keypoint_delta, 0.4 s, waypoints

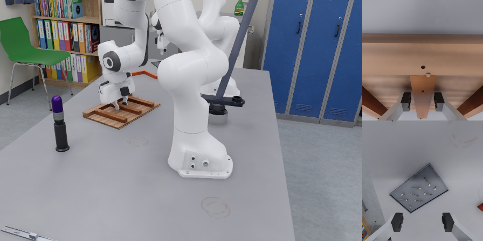R -86 533 2098, 0 100 0, -19 0 -98, 60. L -241 606 1377, 23 97 -13, 49 0 87, 36. Camera 632, 2 44 90, 100 -5 0

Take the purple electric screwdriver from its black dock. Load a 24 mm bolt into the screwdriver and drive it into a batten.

L499448496500500500500500500
